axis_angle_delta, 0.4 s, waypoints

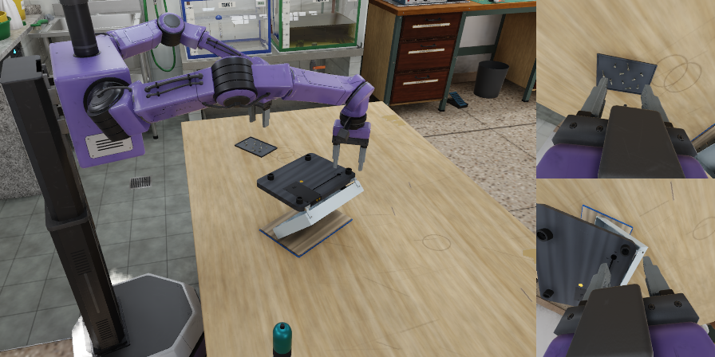R 636 -385 213, 0 0 -100, 77 -63 0, 58. L 618 181 107, 0 0 -100, 40 -92 0, 60. Base. Camera 7 -1210 827, 35 76 -55, 90 -43 -1

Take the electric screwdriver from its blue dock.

right position: -12.8 -12.0 1.6; rotation: 0.01 0.01 -1.00 27.5
left position: 0.0 0.0 0.0
base: 0.0 0.0 0.0
